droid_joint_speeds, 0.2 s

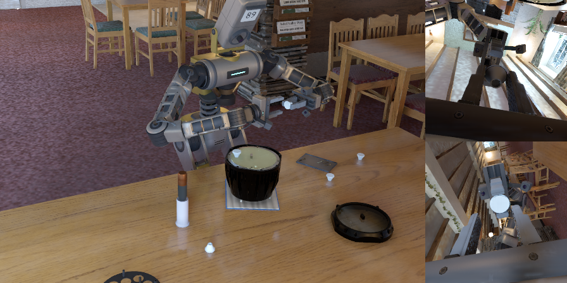R joints 49 52 -47 114 141 -43 26, 399 -38 311, 0 100 0, 0 0 -100, 46. L joints 48 46 -46 115 130 -41 126, 403 12 303, 2 -100 -3, 100 3 -3, 31. Torso joints 359. Base. Camera 1605 -1303 991, -71 56 -44, 61 79 2

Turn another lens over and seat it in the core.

[-0.01, 0.00, 0.00, 0.00, 0.00, 0.00, -0.01, 0.59, 0.01, -0.21, -0.02, -0.05, -0.02, 0.02, -0.10, 0.81, 0.001, 0.000, 0.000, 0.00]
